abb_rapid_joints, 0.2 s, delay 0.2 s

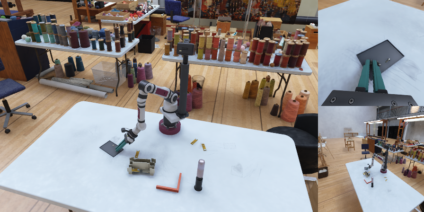R joints -18 48 128 -158 49 -16, 449 47 22, 70 -18 -70, -25 -97 0, 8. Camera 774 1251 1174, -40 -73 -55, -88 48 0
MoveAbsJ [-17.7,48.1,127.6,-158.4,49.4,-16.3], vmax, fine, tool0;
g_MoveTo 8.2;

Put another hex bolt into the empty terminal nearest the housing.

MoveAbsJ [-19.0,43.2,128.0,-145.8,46.1,-10.0], vmax, fine, tool0;
g_MoveTo 0.0;
